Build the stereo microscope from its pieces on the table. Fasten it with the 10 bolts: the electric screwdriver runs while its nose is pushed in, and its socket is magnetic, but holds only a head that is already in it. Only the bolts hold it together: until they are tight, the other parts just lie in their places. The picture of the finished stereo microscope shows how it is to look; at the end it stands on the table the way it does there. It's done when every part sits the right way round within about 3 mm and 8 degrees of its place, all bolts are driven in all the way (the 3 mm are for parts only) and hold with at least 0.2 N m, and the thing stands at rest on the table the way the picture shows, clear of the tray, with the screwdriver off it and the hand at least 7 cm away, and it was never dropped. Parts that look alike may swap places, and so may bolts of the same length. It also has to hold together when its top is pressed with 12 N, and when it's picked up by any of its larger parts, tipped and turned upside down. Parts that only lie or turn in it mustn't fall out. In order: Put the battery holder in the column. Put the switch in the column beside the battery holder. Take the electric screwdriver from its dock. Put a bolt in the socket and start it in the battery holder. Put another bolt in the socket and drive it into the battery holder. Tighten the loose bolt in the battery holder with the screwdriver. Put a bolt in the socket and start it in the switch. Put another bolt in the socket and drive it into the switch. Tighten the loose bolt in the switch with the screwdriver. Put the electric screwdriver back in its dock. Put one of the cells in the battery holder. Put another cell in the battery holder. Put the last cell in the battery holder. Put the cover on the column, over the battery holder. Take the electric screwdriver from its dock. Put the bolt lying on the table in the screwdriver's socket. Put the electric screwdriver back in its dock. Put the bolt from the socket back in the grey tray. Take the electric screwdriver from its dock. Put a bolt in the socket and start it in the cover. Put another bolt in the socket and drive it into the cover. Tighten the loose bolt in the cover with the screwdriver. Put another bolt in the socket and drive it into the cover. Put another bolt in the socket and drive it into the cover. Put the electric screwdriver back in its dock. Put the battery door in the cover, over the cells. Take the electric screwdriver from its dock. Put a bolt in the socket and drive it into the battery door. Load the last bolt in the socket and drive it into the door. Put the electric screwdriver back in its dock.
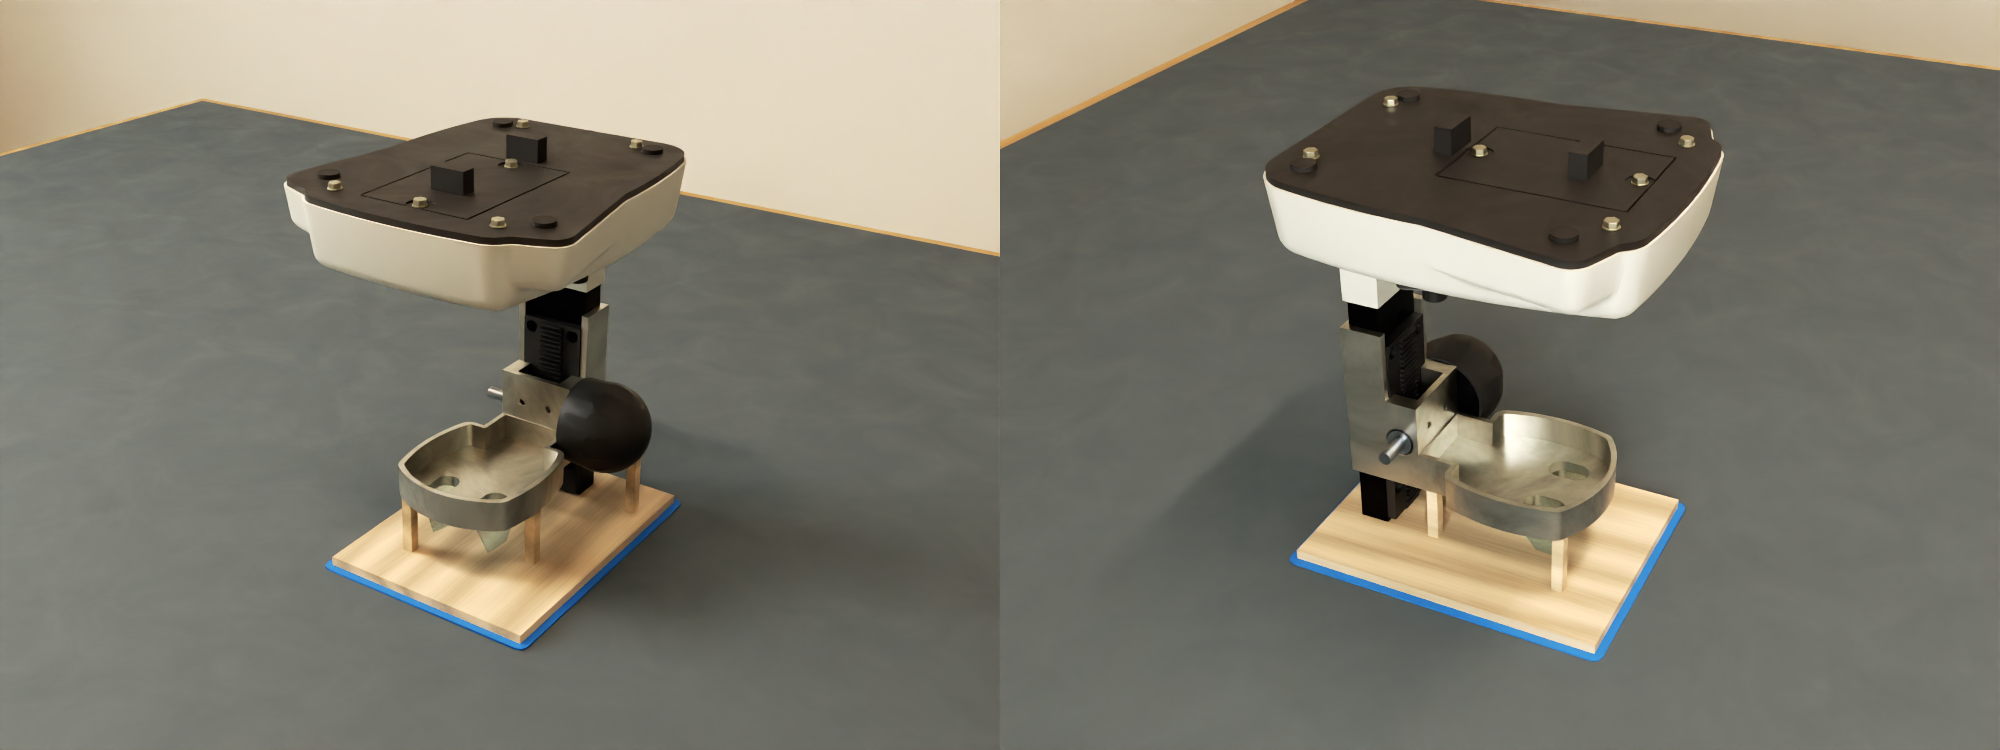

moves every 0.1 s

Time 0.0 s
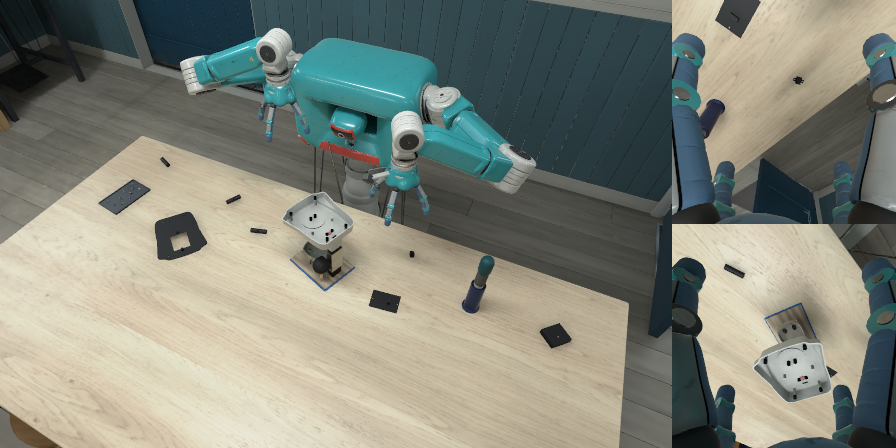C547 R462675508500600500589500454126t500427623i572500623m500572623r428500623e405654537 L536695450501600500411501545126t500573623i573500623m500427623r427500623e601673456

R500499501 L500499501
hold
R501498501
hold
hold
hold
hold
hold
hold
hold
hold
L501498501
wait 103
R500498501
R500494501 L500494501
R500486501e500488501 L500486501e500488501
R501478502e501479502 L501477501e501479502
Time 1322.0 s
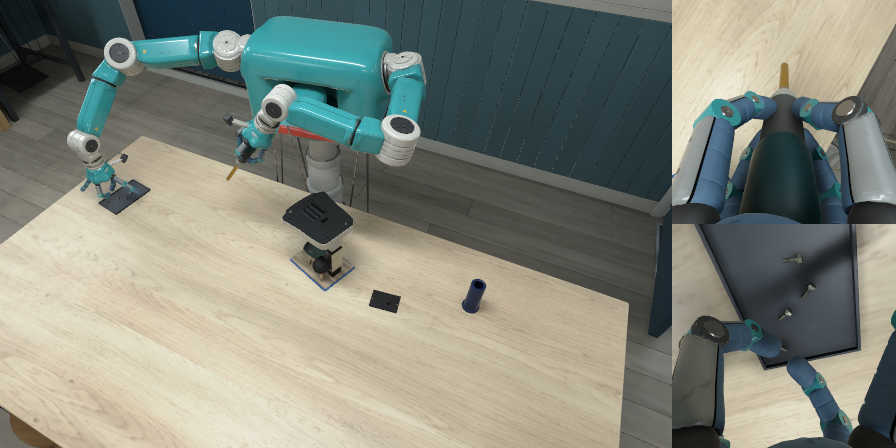C547 R304759530500600500491500400012t500488611i596500608m500513611r404500609e338660576 L435687491446583516436448556022t500517623i516500623m500481622r482500622e533659466

R499498500500490500500 Li470491479m499533476r530491480
R498499499500480500500 Li470491480m499533477r530491480
R498499498500467500500e500501496 Li470491480m499533477r530491480
R498499497500457500500 Li470491479m499533476r530491480
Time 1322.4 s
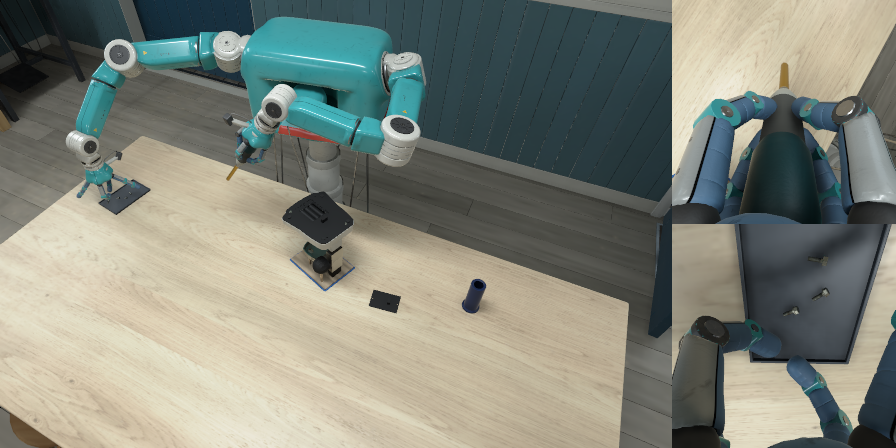C547 R303759529500600500528500404012t500488611i596500608m500513611r404500609e338661575 L435688491446583516436447556022t500517623i516500623m500481622r482500622e533659466

R497498496499453500500 Li470491479m499533476r530491480
R496498497499452500500 Li470491479m499533476r530491480
R496499497500451500500 Li470491480m499533477r530491480
R496500496500452500500 Li470491480m499533477r530491480
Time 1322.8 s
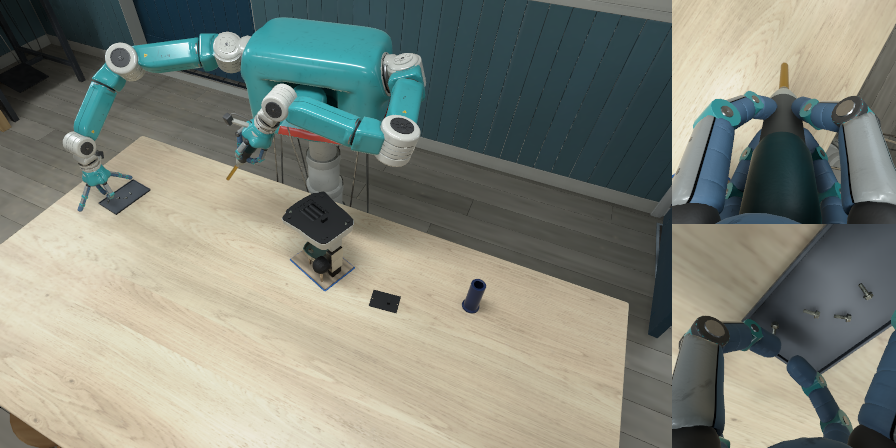C547 R301759528501600500584500446012t500488611i596500608m500513611r404500609e338663574 L435687491446583516436448556022t500517623i516500623m500481622r482500622e533659466

R496500496500453500500 Li470491479m499533476r530491480
R496499497500458500500 Li470491479m499533476r530491480
R498498498500469500500 Li470491479m499533476r530491480
R500498499500480500500 Li470491480m499533477r530491480
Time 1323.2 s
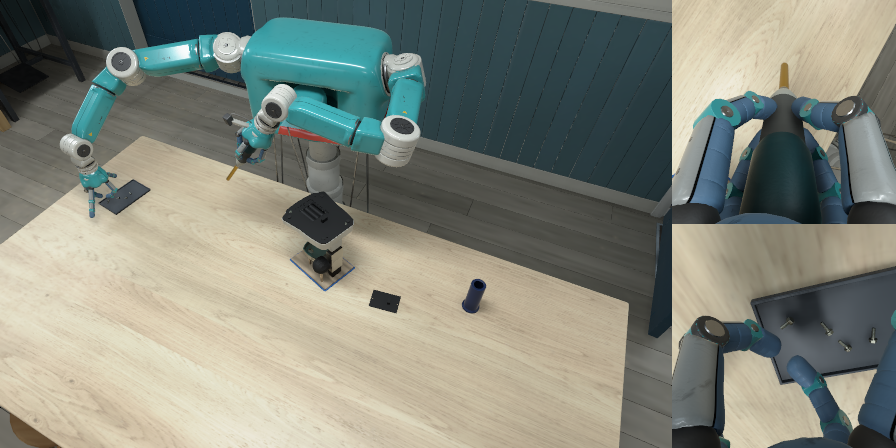C547 R300760526501600500600499498012t500488611i596500608m500513611r404500609e338666573 L435687491446583516436448556022t500517623i516500623m500481622r482500622e533659466

Li470491480m499533477r530491480
R500498501499498501500 Li470491479m499533476r530491480
Li470491479m499533476r530491480
Li470491479m499533476r530491480
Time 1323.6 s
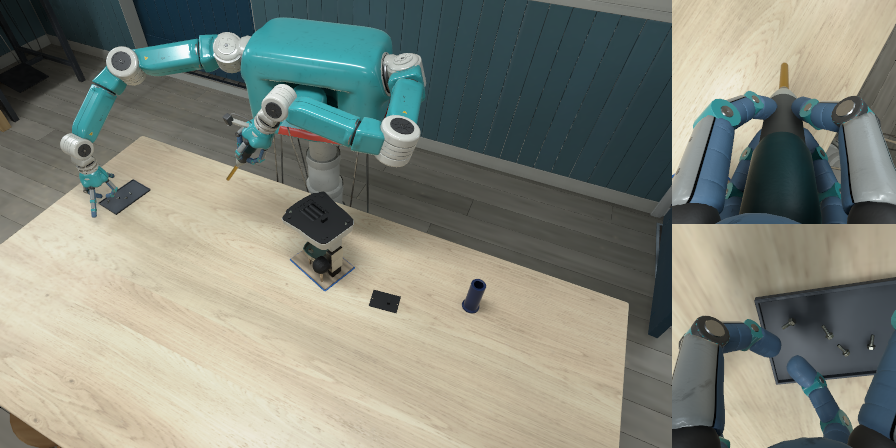C547 R300760526500600500600500503012t500488611i596500608m500513611r404500609e338666573 L435687491446583516436448556022t500517623i516500623m500481622r482500622e533659466

Li470491479m499533477r530491480
Li470491479m499533477r530491480
Li470491479m499533476r530491480
Li470491479m499533476r530491480
Li470491479m499533476r530491480
Li470491480m499533477r530491480
Li470491479m499533477r530491480
Li470491479m499533476r530491480
Li470491479m499533476r530491480
Li470491479m499533476r530491480
Li470491479m499533476r530491479
Li470491479m499533476r530491479
Li470491479m499533477r530491480
R500500501 Li470491479m499533477r530491480
R499505501 Li470491479m499533476r530491480
R499510501500501500500 Li470491479m499533476r530491480
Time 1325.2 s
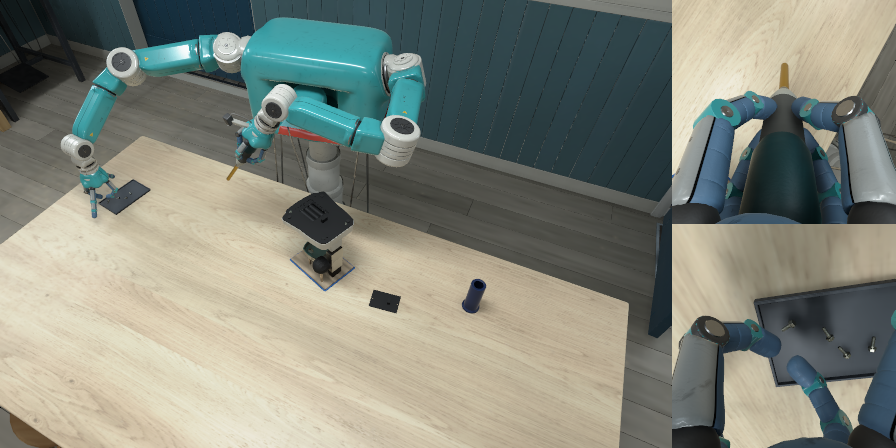C547 R300760526500600500600500503012t500488611i596500608m500513611r404500609e338667573 L435687491446583516436448556022t500517623i516500623m500481622r482500622e533659466

R499513502 Li470491479m499533476r530491480
R500513502 Li470491479m499533477r530491480
R500510502 Li470491479m499533477r530491480
R501506501500500500500 Li470491479m499533476r530491480
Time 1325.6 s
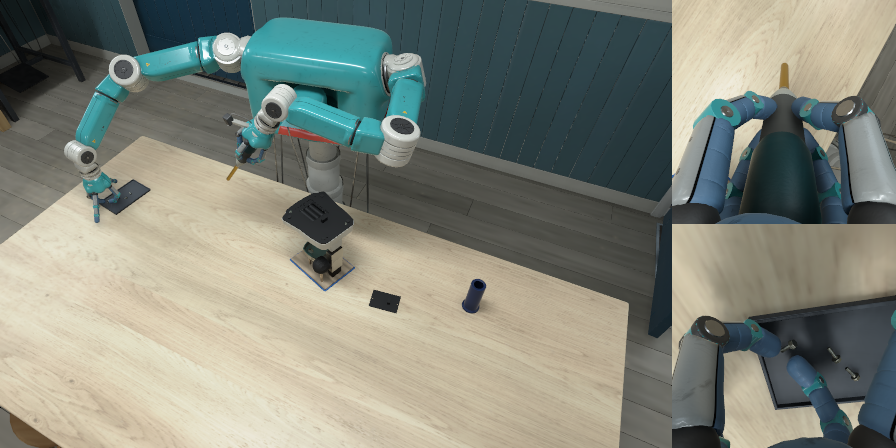C547 R299767526500600500600500502012t500488611i596500608m500513611r404500609e339672571 L435687491446583516436448556022t500517623i516500623m500481622r482500622e533659466

R500503501 Li470491479m499533476r530491480
R500502501 Li470491479m499533476r530491480
Rt500499500 Li470491479m499533477r530491480
Li470491479m499533477r530491480
Li470491479m499533476r530491480
Rt500498501 Li470491479m499533476r530491480
Rm500501501 Li470491479m499533476r530491480
Rt500498502 Li470491479m499533477r530491480
Rm500502501 Li470491479m499533477r530491480
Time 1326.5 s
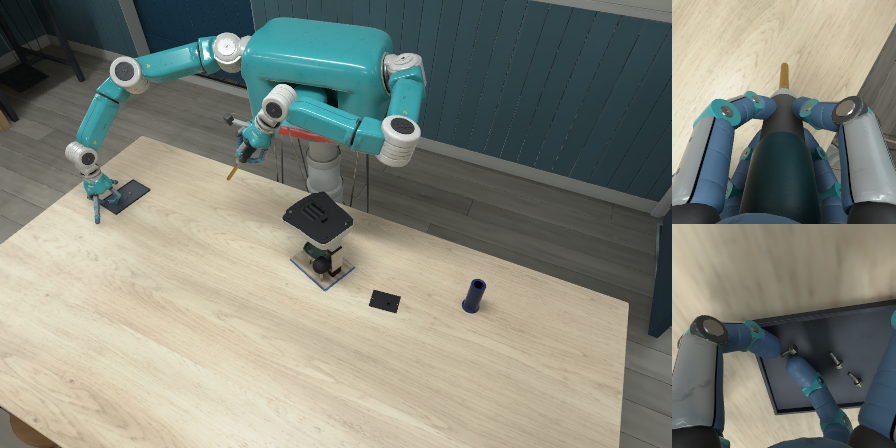C547 R299768526500600500600500502011t500488610i596500608m500512610r404500609e339672571 L436687491446583516436447556022t500517623i516500623m500481622r482500622e533659466

Li470491479m499533476r530491480
Li470491479m499533476r530491480
Rt500497502 Li470491479m499533476r530491480
Rt500497503m500502502 Li470491479m499533477r530491480
Li470491479m499533477r530491480
Li470491479m499533476r530491480
Li470491479m499533476r530491480
Rt500496503 Li470491479m499533476r530491480
Li470491479m499533477r530491480
Li470491479m499533477r530491480
Li470491479m499533476r530491480
Rm500502502 Li470491479m499533476r530491480
Rt500495503 Li470491479m499533476r530491480
R501501501 Li470491479m499533477r530491480
R501499501m500503502 Li470491479m499533477r530491480
R500499500 Li470491479m499533476r530491480
R500499499 Li470491479m499533476r530491480
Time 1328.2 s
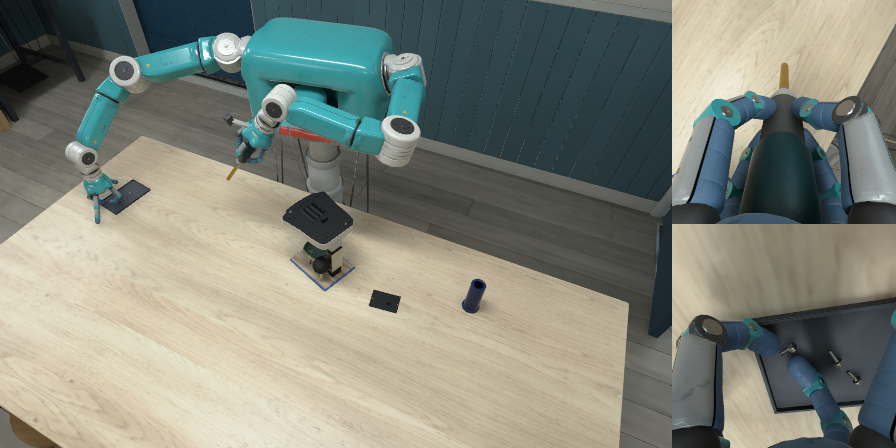C547 R299767526500600500600500502014t500486611i596500608m500513612r404500609e339672571 L435687491446583516436447556022t500517623i516500623m500481622r482500622e533659466

R501500499 Li470491479m499533476r530491480
R501501499 Li470491479m499533477r530491480
R501502499t500498502m500501501 Li470491479m499533477r530491480
Li470491479m499533476r530491480
Rm500500501 Li470491479m499533476r530491480
Li470491479m499533476r530491480
Rt500499502 Li470491479m499533476r530491480
Li470491479m499533476r530491480
Rt500499501 Li470491479m499533476r530491480
Li470491479m499533476r530491480
Rm500499500 Li470491479m499533476r530491480
Rt500499501 Li470491479m499533476r530491480
Li470491479m499533476r530491480
Li470491479m499533476r530491480
Rt500499501 Li470491479m499533476r530491480
Li470491479m499533476r530491480
Li470491479m499533476r530491480
Li470491479m499533476r530491480
Li470491479m499533476r530491480
Rm500501500 Li470491479m499533476r530491480
Li470491479m499533476r530491480
Rt500499501 Li470491479m499533476r530491480
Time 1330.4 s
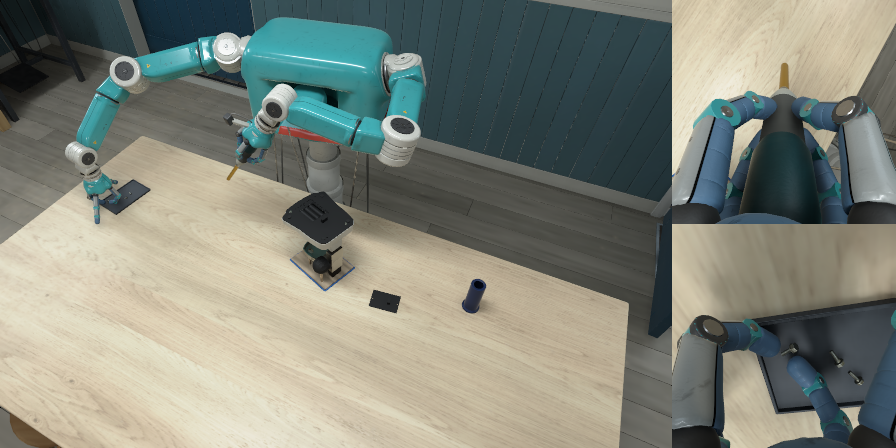C547 R299767526500600500600500501012t500487611i596500608m500513611r404500609e339672571 L436687491446583516436447556022t500517623i516500623m500481622r482500622e533659466

Li470491479m499533476r530491480
Rt500499501 Li470491479m499533476r530491480
R502501499 Li470491479m499533476r530491480
R502500499t500504501m500495500 Li470491479m499533476r530491480
Rt500505500 Li470491479m499533476r530491480
Rm500495500 Li470491479m499533476r530491480
Rt500505500m500495500 Li470491479m499533476r530491480
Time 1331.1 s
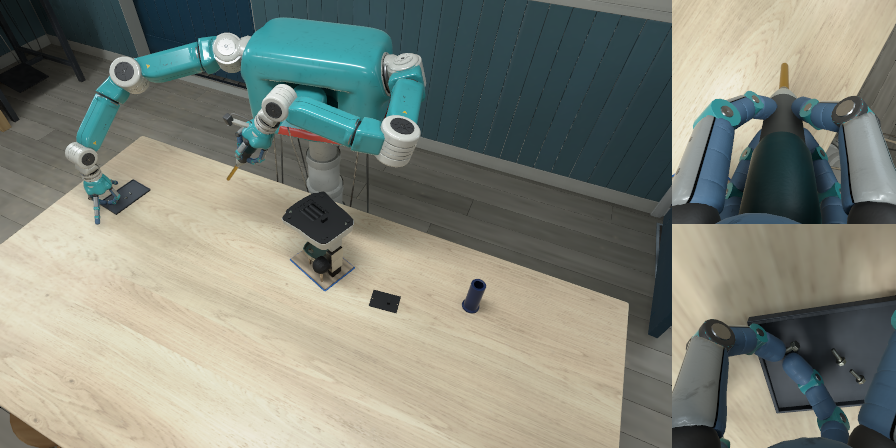C547 R300768526500600500600500501003t500492611i596500608m500508611r404500609e339672570 L435687491446583516436447556022t500517623i516500623m500481622r482500622e533659466

Rt500504500m500495500 Li470491479m499533476r530491480
Rt500505500 Li470491479m499533476r530491480
Rt500501499i499500501m500498498 Li470491479m499533476r530491480
Rt500502498i495500504m500496497r502500502 Li470491479m499533476r530491480
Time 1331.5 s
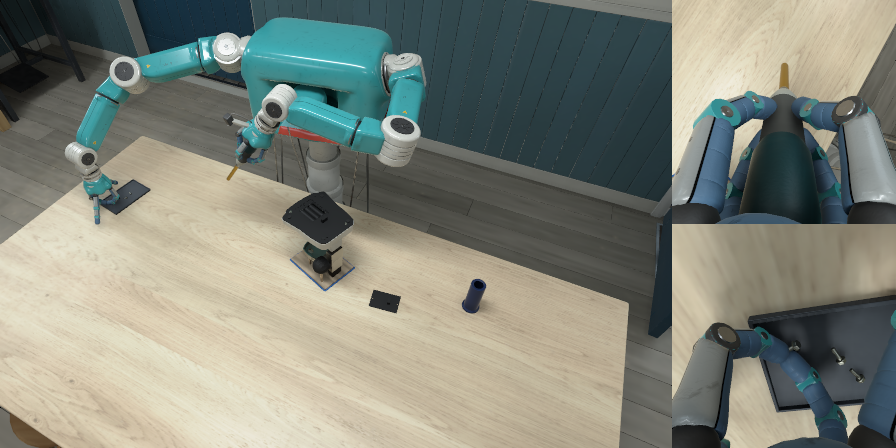C547 R300767526500600500600500502000t500495611i596500609m500506611r404500609e339672570 L435687491446583516436447556022t500517623i516500623m500481622r482500622e533659466

Rr504500504 Li470491479m499533476r530491480
Ri495500504r505500504 Li470491479m499533476r530491480
Ri495500504r504500504 Li470491479m499533476r530491480
Ri495500504r504500503 Li470491479m499533476r530491480
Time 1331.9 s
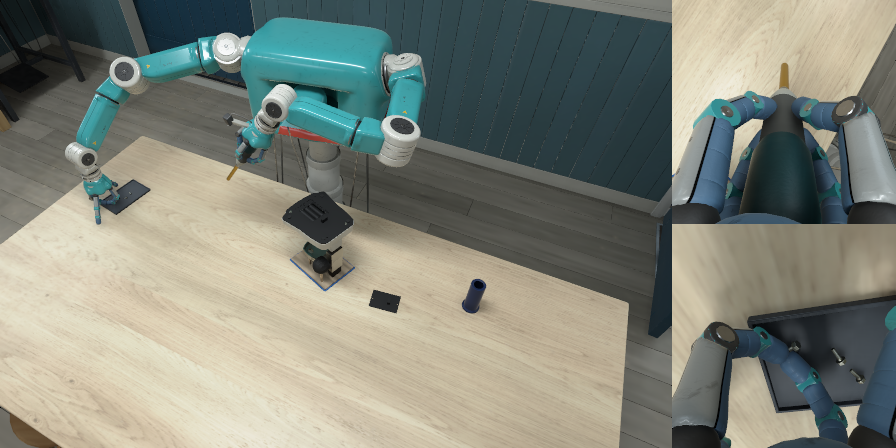C547 R300768526500600500600500502000t500495611i590500613m500506611r409500613e339672570 L435687491446583516436447556022t500517623i516500623m500481622r482500622e533659466

Ri494500504 Li470491479m499533476r530491480
Rt500504497m500493495r501500501 Li470491479m499533476r530491480
Rt500505496i495500503m500491493 Li470491479m499533476r530491480
R500498501t500506495i494500504m500490492r501500500 Li470491479m499533476r530491480
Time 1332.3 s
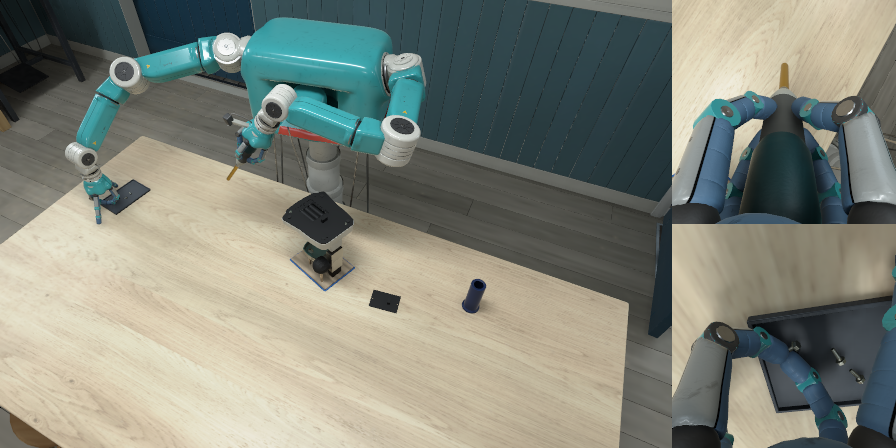C547 R300768526500600500600500502000t500495611i588500615m500506611r411500614e339672570 L435687491446583516436447556022t500517623i516500623m500481622r482500622e533659466

R501496501t500507495m500489492 Li470491479m499533476r530491480
R501490501m500488491r502500501 Li470491479m499533476r530491480
R502483501500501499500t500508494i495500503m500487490r506500504 Li470491479m499533476r530491480
R510478499499506497500t500508493i496500502m500487489 Li470491479m499533476r530491480
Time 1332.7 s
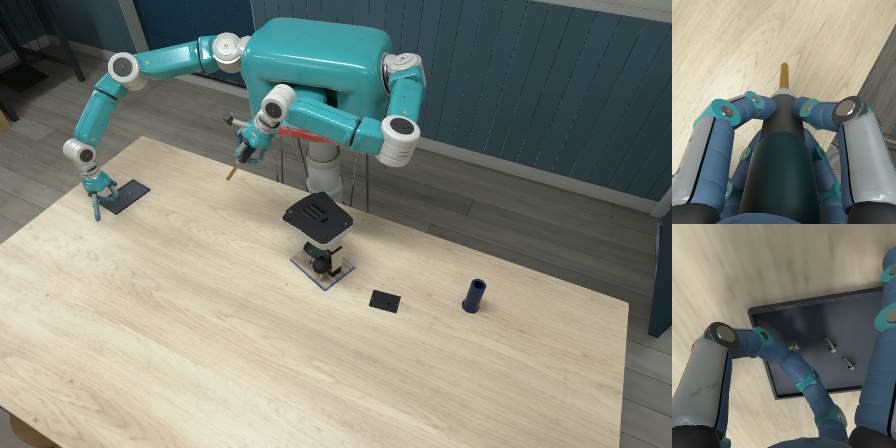C547 R300764526501600500600499501000t500495611i583500618m500506611r413500616e339670572 L435687491446583516436448556022t500517623i516500623m500481622r482500622e533659466

R524476495498512494500t500509493i496500502m500486488r506500503 Li470491479m499533476r530491480
R537476492498517490500i496500502r505500503 Li470491479m499533476r530491480
R545479489498521487500i496500502r504500502 Li470491479m499533476r530491480
R549483488499523486500i496500502r505500502 Li470491479m499533476r530491480
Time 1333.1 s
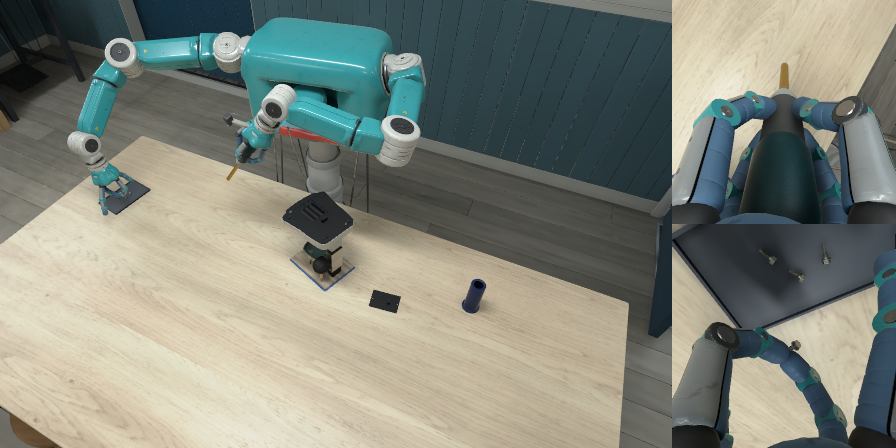C547 R317754522516599495595483473000t500495611i578500621m500506611r420500620e337661577 L435687491446583516436448556022t500517623i516500623m500481622r482500622e533659466

R550486488501523486500 Li470491479m499533477r530491481
R550488488502523485500r503500501 Li470491479m499533477r530491481
R550489487502523484500 Li470491479m499533476r530491480
R550489487503523484500r501500501 Li470491479m499533476r530491480
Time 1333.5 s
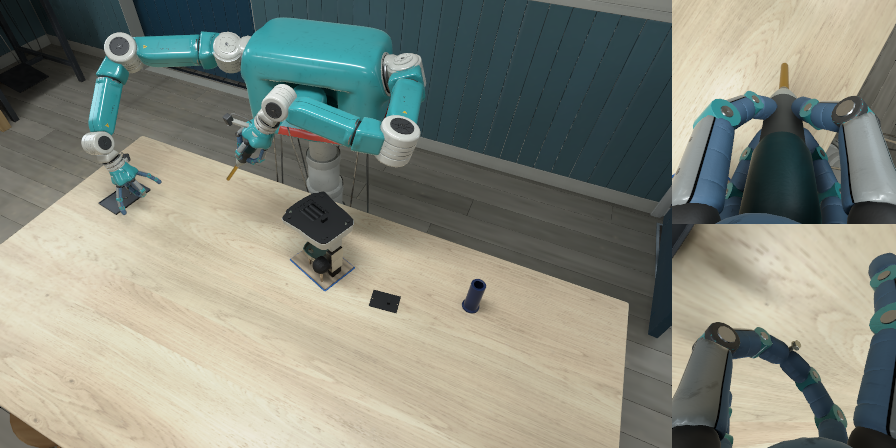C547 R340750516535593489574466443000t500495611i576500622m500506611r424500621e337658579 L435687491446583516436448556022t500517623i516500623m500481622r482500622e533659466

R549488488505522484500 Li470491479m499533476r530491480
R550488488506521484500e500497496 Li470491479m499533476r530491480
R551489488506520483500 Li470491479m499533476r530491480
R551491489507520483500 Li470491479m499533476r530491480
